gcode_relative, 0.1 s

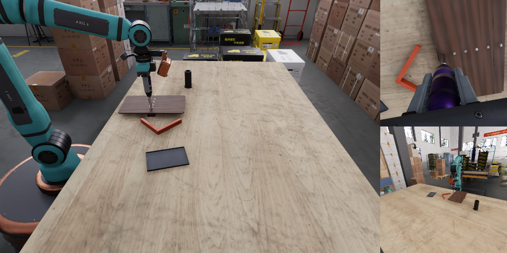R 536 24 143, 1 0 -100, 13 99 0, 33. Base. Camera 601 -898 572, 10 81 -58, 99 -14 -1

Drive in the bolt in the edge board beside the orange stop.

G91 G1 X0.9 Y1.3 Z2.3 A-1.0 B0.1 C0.0 S0.2
